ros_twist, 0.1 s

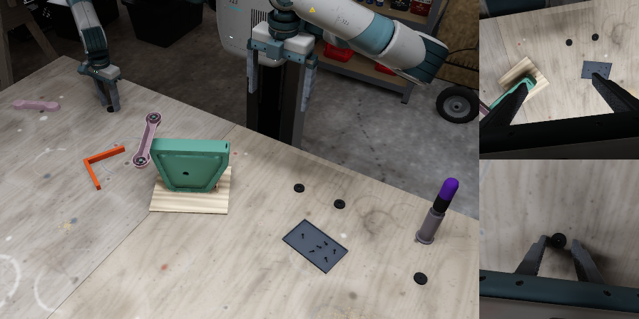R 440 -385 21, 0 0 -100, 0 -100 0, 50. L 499 300 361, -1 0 -100, 0 100 0, 128. Base. Camera 1268 665 976, -61 -37 -70, -53 85 0

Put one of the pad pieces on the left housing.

right_twist: {linear: {x: 0.003, y: 0.000, z: -0.022}, angular: {x: 0.00, y: 0.00, z: 0.00}}
right_gripper: {position: 0.050}
left_twist: {linear: {x: 0.000, y: 0.000, z: 0.000}, angular: {x: 0.00, y: 0.00, z: 0.00}}
left_gripper: {position: 0.128}
cmd_vel: {linear: {x: 0.000, y: 0.000}, angular: {z: 0.00}}
